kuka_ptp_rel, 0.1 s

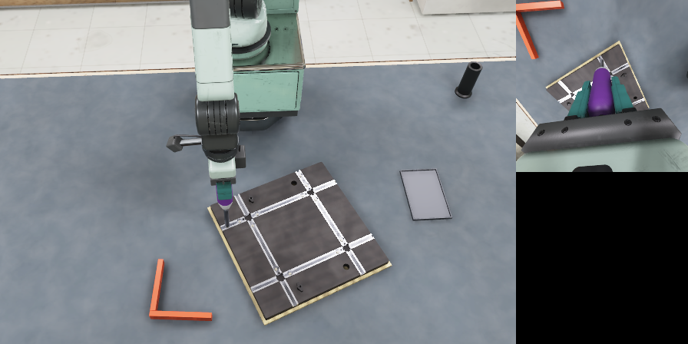R joints 12 30 7 121 -8 29 -91, 400 -70 190, -1 0 -100, -100 -4 1, 34. Camera 1001 -31 1071, -58 3 -81, 5 100 0

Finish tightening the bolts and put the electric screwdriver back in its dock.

PTP_REL {A1 -0.06, A2 0.25, A3 -0.06, A4 0.06, A5 -0.07, A6 -0.31, A7 0.07}
GRIP(24.5)
